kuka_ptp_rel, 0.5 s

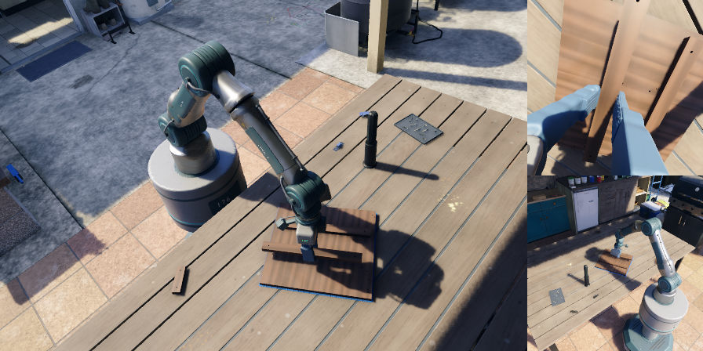R joints 1 36 97 0 47 -34, 604 -15 813, 0 0 -100, -53 85 0, 24. Torso joints 58. Base. Camera 1044 -436 1770, -57 40 -72, 69 71 -15

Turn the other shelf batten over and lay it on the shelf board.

PTP_REL {A1 -0.25, A2 3.43, A3 -3.26, A4 0.00, A5 -0.19, A6 0.25}
GRIP(0.0)
